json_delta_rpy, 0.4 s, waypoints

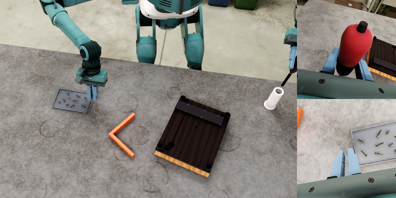R 473 -393 810, 33 -10 -94, -26 -96 1, 9. L 565 329 1037, 82 -28 -50, -32 -95 1, 34. Base. Camera 1154 -239 1830, -54 6 -84, 10 100 0

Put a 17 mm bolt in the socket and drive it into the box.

{"right": {"position": {"x": -2.0, "y": -8.6, "z": 1.6}, "rotation": {"roll": -0.6, "pitch": 2.1, "yaw": 9.8}, "grip": 0.09}, "left": {"position": {"x": -0.4, "y": -0.2, "z": 0.9}, "rotation": {"roll": 0.1, "pitch": -0.1, "yaw": 0.2}, "grip": 0.09}, "base": {"forward": -0.1, "left": -0.1, "turn_left": 0.0}}
